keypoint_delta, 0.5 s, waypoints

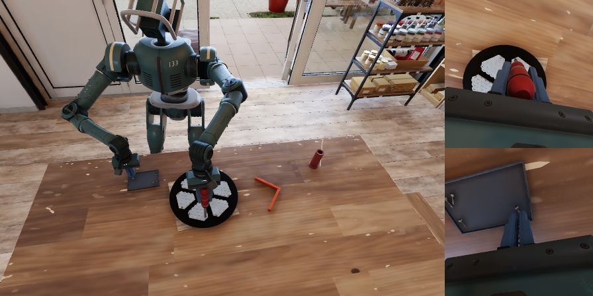R -398 954 656, 1 100 0, -98 1 -22, 4. L -34 777 433, 5 97 -26, -98 0 -21, 30. Base. Camera 983, 3 75 66, 100 -4 0

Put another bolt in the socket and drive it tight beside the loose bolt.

R499498500506500502495500499 L500501500529500507471500494 B500500500
